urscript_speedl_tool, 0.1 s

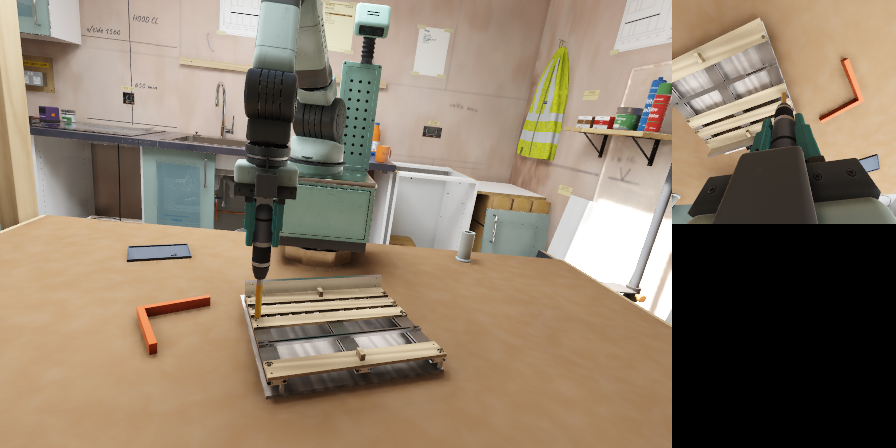R -99 210 612, -1 100 1, -98 0 -17, 31. Camera 1160, 3 27 96, 99 -11 0

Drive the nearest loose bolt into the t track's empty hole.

speedl(in_tool([-0.001, 0.005, -0.005, 0.00, 0.00, 0.00]), a=5)
rq_move(254)
